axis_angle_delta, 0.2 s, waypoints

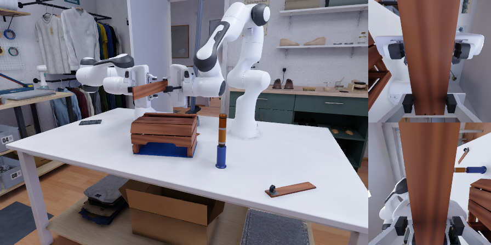R 490 0 330, 0 100 0, 0 0 -100, 68. L 421 22 330, 0 -100 0, 0 0 100, 49. Camera 1372 523 468, -88 -38 -29, -39 92 -1

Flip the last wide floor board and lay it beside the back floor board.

right position: -0.1 -1.6 0.0; rotation: -0.73 -0.31 0.61 0.3; gripper: 6.8
left position: 0.1 0.0 0.1; rotation: 0.49 -0.30 -0.82 0.6; gripper: 3.9
